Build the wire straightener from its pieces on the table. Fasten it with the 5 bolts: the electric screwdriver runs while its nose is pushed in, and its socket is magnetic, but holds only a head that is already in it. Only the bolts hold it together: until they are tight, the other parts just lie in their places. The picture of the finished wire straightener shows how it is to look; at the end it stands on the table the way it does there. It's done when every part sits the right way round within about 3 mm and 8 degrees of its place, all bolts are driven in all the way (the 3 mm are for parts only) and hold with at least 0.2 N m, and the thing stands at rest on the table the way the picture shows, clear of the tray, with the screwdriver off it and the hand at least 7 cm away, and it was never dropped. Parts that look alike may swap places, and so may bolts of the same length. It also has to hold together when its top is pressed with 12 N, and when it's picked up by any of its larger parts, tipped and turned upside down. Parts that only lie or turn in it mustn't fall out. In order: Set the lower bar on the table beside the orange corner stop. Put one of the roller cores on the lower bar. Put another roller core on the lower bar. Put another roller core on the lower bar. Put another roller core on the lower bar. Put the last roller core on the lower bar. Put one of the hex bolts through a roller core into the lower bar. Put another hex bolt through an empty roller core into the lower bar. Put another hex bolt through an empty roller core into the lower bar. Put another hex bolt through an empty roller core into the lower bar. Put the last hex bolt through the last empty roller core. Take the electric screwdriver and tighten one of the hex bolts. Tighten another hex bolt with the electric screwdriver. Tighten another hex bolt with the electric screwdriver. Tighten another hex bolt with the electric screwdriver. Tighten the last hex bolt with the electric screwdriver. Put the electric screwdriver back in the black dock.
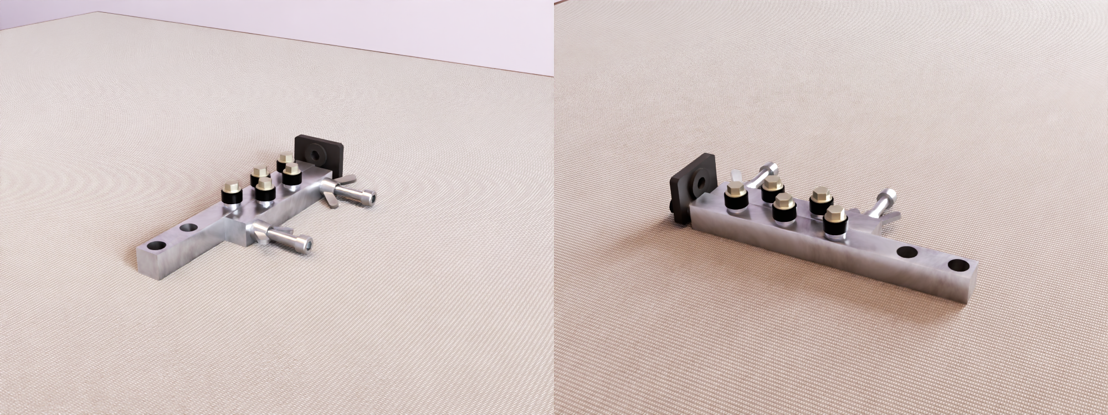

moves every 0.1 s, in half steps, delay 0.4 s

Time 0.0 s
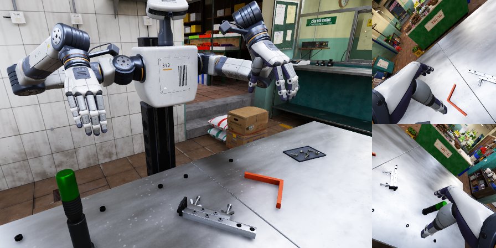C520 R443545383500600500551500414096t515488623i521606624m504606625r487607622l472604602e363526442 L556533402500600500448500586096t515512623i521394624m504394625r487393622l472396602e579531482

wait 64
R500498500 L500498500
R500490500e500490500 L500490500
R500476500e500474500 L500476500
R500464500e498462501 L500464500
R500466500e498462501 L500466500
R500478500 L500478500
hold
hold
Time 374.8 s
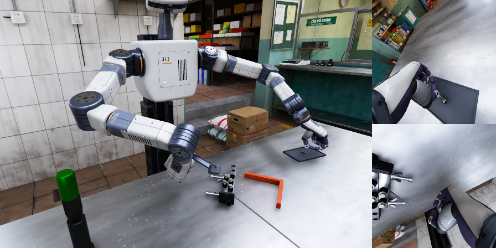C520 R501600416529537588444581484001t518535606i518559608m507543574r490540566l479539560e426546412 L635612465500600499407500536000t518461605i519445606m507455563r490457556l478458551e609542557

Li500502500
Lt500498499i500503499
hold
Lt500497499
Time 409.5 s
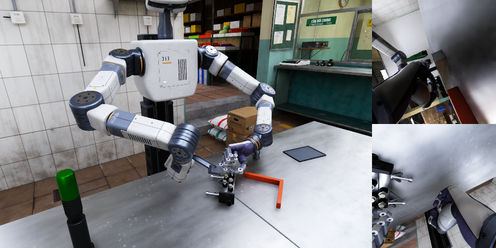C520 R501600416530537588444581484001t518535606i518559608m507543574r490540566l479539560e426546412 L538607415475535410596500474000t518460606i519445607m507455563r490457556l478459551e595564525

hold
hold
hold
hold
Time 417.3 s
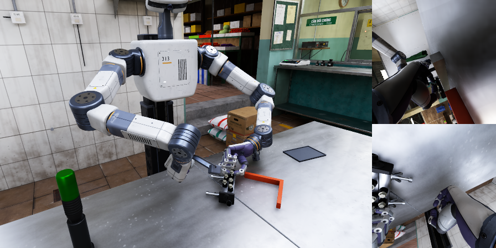C520 R501600416529537588444581484001t518535606i518559608m507543574r490540566l479539560e426546412 L538608415475535410596500474002t517466606i518440607m506457572r490459564l479461558e595564525

Lt500503500
Li500499500
hold
hold
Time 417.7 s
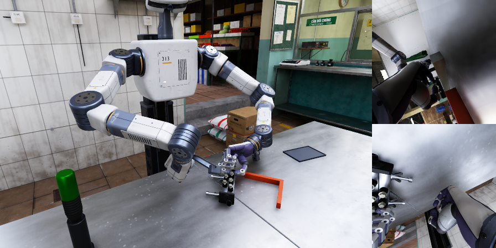C520 R501600416529537588444581484001t518535606i518559608m507543574r490540566l479539560e426546412 L538608415475535410596500474008t517470607i518436608m506457574r490459566l479461559e595564525

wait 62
R496498497500502500500 L500496500
R484488484500508500500 L500478500
R469476469500518500500t500499500i500501500 L499462498500496500500t500499500
R453464455500534500500 L496466500502482499500i500501500
R443460451498548501500t500498500i500502500 L493482504502466499500
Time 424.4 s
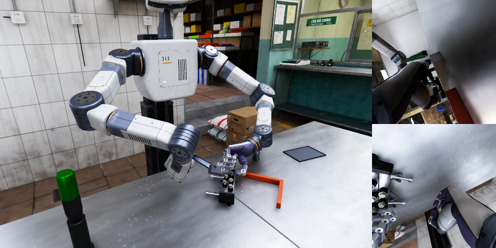C520 R501599416530537588444581485001t518535606i518559608m507543574r490540566l479539560e426546412 L538608415475535410596500474009t517470607i518435608m506457574r490459566l479461560e595564525

R442460452498556501500 L492490507504454498500t500497499i500503499r500500499l500500499
R447460458499556503500t500498500i499502500 L492490507504448500500t501493497i501506497m500500497r500500497l500500498
R452462463499556503500 L495490507505446502500t501489495i502510495l501500497
R456462465497556504500t500498500i499502500 L497492506508444502500t501490495i502509496m500500497r500500497e507432442
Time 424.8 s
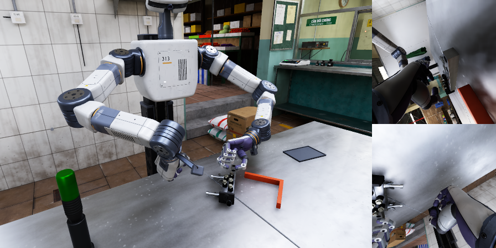C520 R493593407549538578441581497002t517534606i518560608m507543574r490540566l479539560e413542413 L537602415487536407599500486008t517469607i518436608m506457574r490459566l479461560e598560527

R457464467498554505500i500501500 L498494505511444503500t501490495i501509496m500500497r500500497l501499498
R458464466499554507500t500498500i500502500 L497498506514444504500t501495499i501505500m500500497r500500497l501500498
R462466468499556507500 L498498505516446507500t500497500i500503501m500500497r500500497l500500498e475494446
R466468471498556508500t500498500i500502500 L498498505516446509500t500498500i500502501m500500497r500500497l500500498
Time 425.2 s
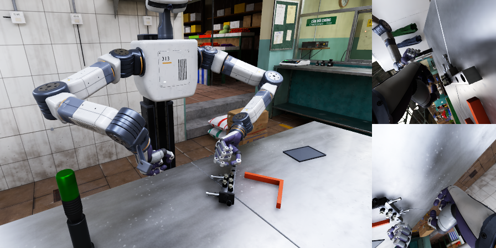C520 R483585398576541551443580521006t517532606i518562608m507543574r490540566l479539560e395537418 L537600417522540411597501525000t518459602i520445603m506457571r490459563l479461557e602546519

R465470474500554509500 L497496504516448512500t499505503i499496503m500500506r500500505l500501505
R465472474501554511500t500498500i500501500 L496498502517448514500t499504503i499497503
R468472474502554512500 L498498501516448516500e462518457
R472472474504554511500t500498501i500502500 L499498503515450519500r500500502
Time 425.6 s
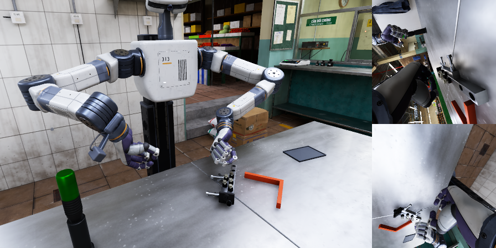C520 R476578390587546516452577542009t517530606i518564608m507543574r490540566l479539560e383532424 L538600419552550431580501560000t518458604i519447605m506457567r490459560l479460554e598544509

R476472472506554511500 L501498502513450523500m500499501
R476472472506554511500t500498500 L501500502512450525500
R474474473507554512500 L503500501510452526500
R473478476509554511500 L504500500508454527500e476516486
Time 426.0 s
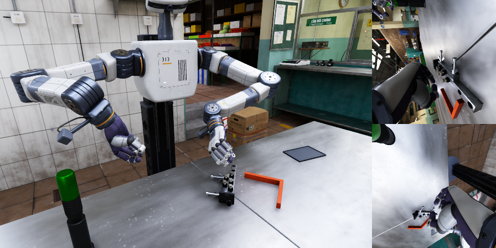C520 R469572383583553483466573560011t517528606i518565608m507543574r490540566l479539560e376528428 L539600421565564460552500585000t517462607i518443608m506457573r490460566l479461560e590548500

R475478475510554510500i499501500 L505502502505454529500
R478478476513554511500 L505502502501454531500
R479476475513554511500 L506504503500456532500
R480476472515554510500 L507502505498456533500
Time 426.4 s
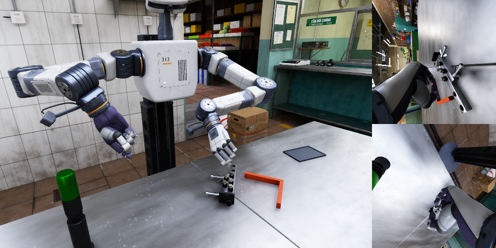C520 R463566377566560455487568573014t518526606i518567608m507543574r490540566l479539560e374525430 L539601422560579488519500598000t517462607i518443608m506456574r490460566l479461560e585553497

R480476472516554507500e516490487 L507504508494456535500
R480478472517554506500 L508506507492458534500
R481482474517552506500 L508506507489460534500
R482482476519552505500 L508510510486460533500e506536527
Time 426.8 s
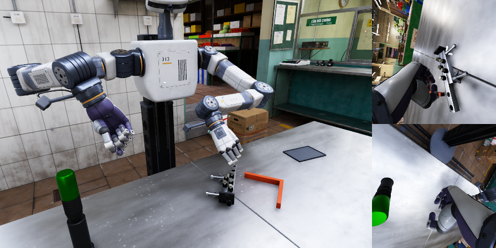C520 R457562370540570441513560579014t518526606i517568608m507543574r490540566l479539560e375524428 L540602424540591505486501599000t517462607i518443608m506456574r490460566l479461560e582558498

R483480473520554503500e519492485 L508510510482460533500
R482480471519554501500 L507512508480460534500e502538537
R482480471520552498500e517488486 L507512508478462530500
R481486474521552497500 L506520511477462529500
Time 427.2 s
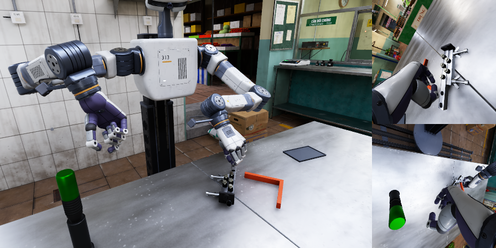C520 R452558365513579440541551576014t518526606i517568608m507543574r490540566l479539560e380523425 L540603425514599506456501590000t517462607i518443608m506456574r490460566l479461560e582564504

R480482472520550496500 L507516508477468524500
R478488473520550496500 L505524509481474520500
R480486472521550493500 L501528506488486511500
R480488472520552491500 L501534502
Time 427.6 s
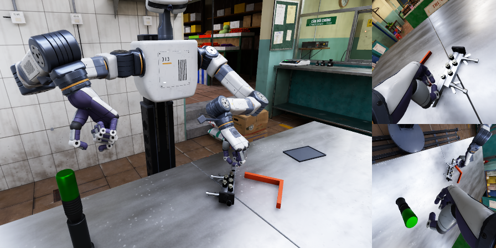C520 R447554359493587452569539561014t518526606i517568608m507543574r490540566l479539560e384521422 L541606426491599491432501573000t517462607i518443608m506456574r490460566l479461560e582572512

R481490474519552489500 L500524500
R479492475518550488500 L500510500
R479492475516550484500
R480494477517550481500 L500500500
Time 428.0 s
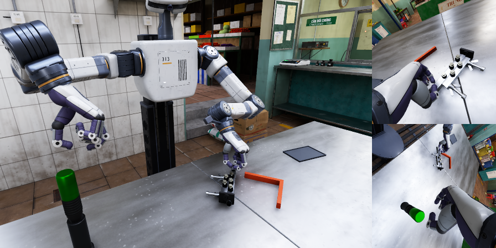C520 R442552354483594472589527536014t518526606i517568608m507543574r490540566l479539560e387520420 L541612427483596480424500565000t517462607i518443608m506456574r490460566l479461560e581578519

R481498478517548481500
R482502480514548481500
R484504484511544483500
R486508487509538484500
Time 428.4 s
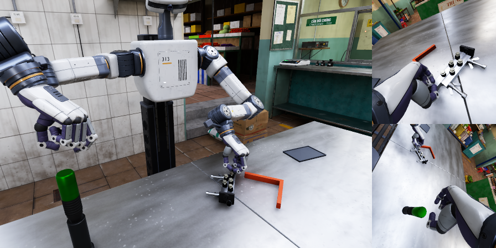C520 R438550349487599491599513503014t518526606i517568608m507543574r490540566l479539560e387520420 L541613427483596480424500565000t517462607i518443608m506456574r490460566l479461560e581578520

R491518491506524490500
R497526495503510496500
R501520497
hold
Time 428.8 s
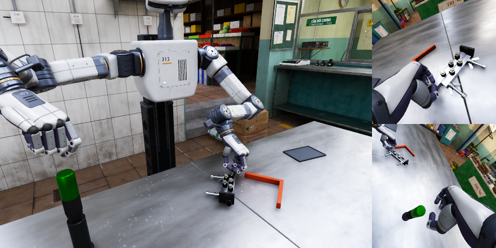C520 R435551346500600503596501471014t518526606i517568608m507543574r490540566l479539560e383522422 L541613427483597480424500565000t517462607i518443608m506456574r490460566l479461560e581578520

hold
R498500501
hold
hold
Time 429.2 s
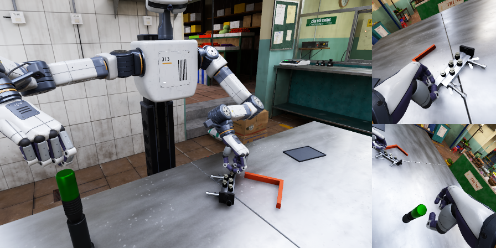C520 R435555345502600504594500467014t518526606i517568608m507543574r490540566l479539560e383523423 L541613427483597480424500565000t517462607i518443608m506456574r490460566l479461560e581578520

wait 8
L501504497t500495500i500505500
L501510493
L501514493t500498500i500503500
L500514496t501498498i501503498r500500499l500500499
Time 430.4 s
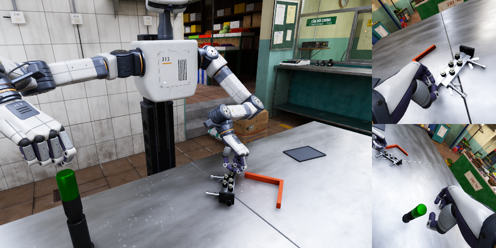C520 R435555345502600504595500467014t518526606i517568608m507543574r490540566l479539560e383523423 L541613427483597480424500565000t517462607i518443608m506456574r490460566l479461560e581578520

L502520499t501495497i501505497m500500497r500500497l500500498
L502524499t501494497i501506497l501500497
L500526500m500500497r500500497
L500528500i501505498m500500497r500500497l501500497
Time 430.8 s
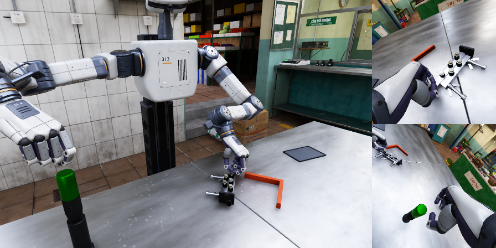C520 R434555346502600504595500467014t518526606i517568608m507543574r490540566l479539560e383523423 L541614426483596479424501565000t517459606i519447608m506456574r490460566l479461560e580578519

L500530500m500500497r500500497
Lm500500497r500500497l500500498
L500532500m500500497r500500497l500500498
Lm500500497l500499498
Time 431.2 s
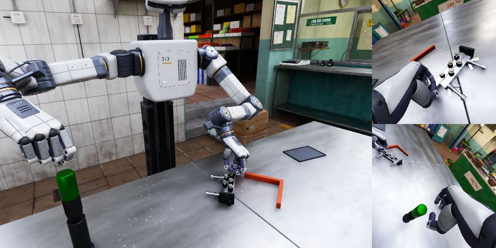C520 R434555346502600504595500467014t518526606i517568608m507543574r490540566l479539560e383523423 L541614426483596479424501565000t517459604i519448606m507456570r490460562l480461556e580579519

Lm500500497r500499498l500499498
Lm500500497
Lm500499498r499499498l500499499
Lr499499499
Lm500499499l500499499
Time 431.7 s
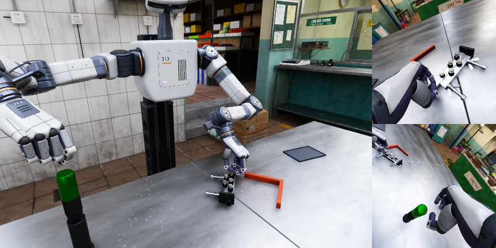C520 R434554346502600504595500467014t518526606i517568608m507543574r490540566l479539560e383523423 L541615426483596478424502565000t518459604i519448606m507456566r490460558l479461553e580579519

Lr500498499l500499499e429568537
hold
hold
R502504495500500500500
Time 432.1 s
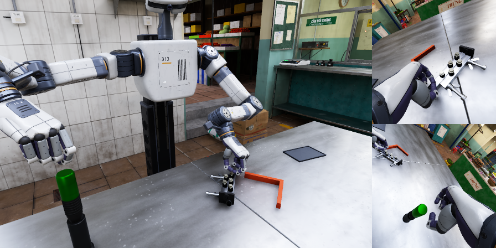C520 R434554346502600504595500467014t518526606i517568608m507543574r490540566l479539560e383523423 L541615426483596478424502565000t518459604i519448606m507455563r490459557l479459552e580579519

hold
L501532502
hold
hold
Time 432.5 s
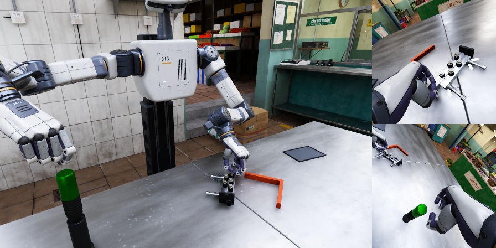C520 R434555346502600504595499467014t518526606i517568608m507543574r490540566l479539560e382523423 L541615426483596478424501565000t517459604i520447606m507455563r490457556l478459551e571586523

hold
hold
hold
hold
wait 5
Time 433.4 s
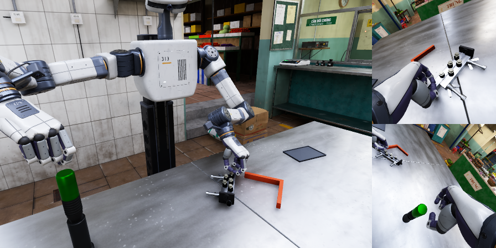C520 R434555346502600504595499467014t518526606i517568608m507543574r490540566l479539560e382523423 L541615426483596478424502565000t517459604i520447606m507455563r490457556l478459551e571587523

hold
hold
hold
hold
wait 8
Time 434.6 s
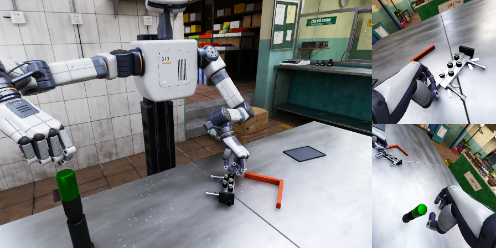C520 R434555346502600504595499467014t518526606i517568608m507543574r490540566l479539560e382523423 L541615426483596478424502565000t517459604i520447606m507455563r490457556l478459551e571587523

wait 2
Rt500497505i500505507m499500506
Rt500486515i501517516m498504524
Rt500476518i502529516m498527544
Rt498467511i506529508m501552543
Rt498475502i505518500m501557524
Ri504507499
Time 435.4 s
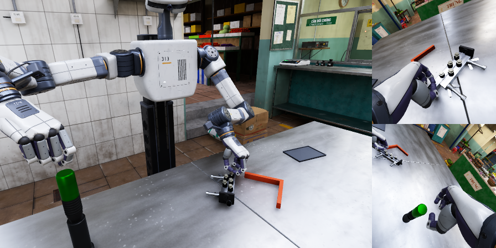C520 R434555346502600504595499467022t518522613i517575617m505543583r490540566l479539560e382523423 L541615426483596478424502565000t517459604i520447606m507455563r490457556l478459551e571587523

Rt499495499i502502499m501516499
hold
hold
hold
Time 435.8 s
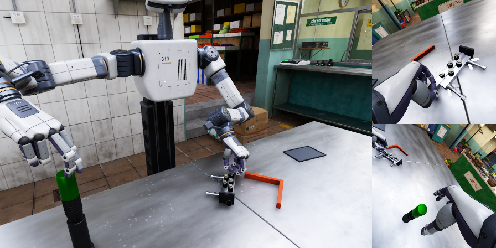C520 R434555346502600504595499467096t516489623i523605624m506602626r490540566l479539560e382523423 L541615426483596478424502565000t517459604i520447606m507455563r490457556l478459551e571587523

hold
hold
hold
hold
hold
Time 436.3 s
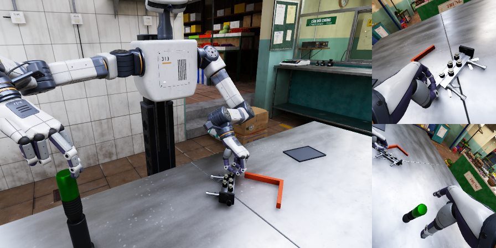C520 R434555346502600504595499467096t515487623i523601626m507606625r490540566l479539560e382523423 L541615426483596478424502565000t517459604i520447606m507455563r490457556l478459551e571587523

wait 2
Rt500503501i500502499m500498500
R507508508t500514501i500491499m500488500
R510516526502500499500t500513501i500491499m500487500
R508530532t500512500i500492499m500488500
R503546519t500504500i500501500m500498500
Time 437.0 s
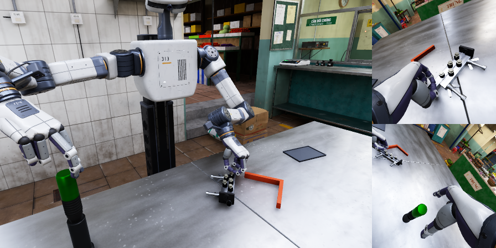C520 R434555346502600504595499467096t515487623i523601626m507606625r490540566l479539560e382523423 L541615426483596478424502565000t517459604i520447606m507455563r490457556l478459551e571587523

R503556505t500512501i500495501m500493500r500500499l500500499
R504562498t501525499i500487500m499487499r500500497l500500497
R503560496t502536494i499480499m499481497l501500497
R503560496t502533491i499480497m500481496r500500497l501501497
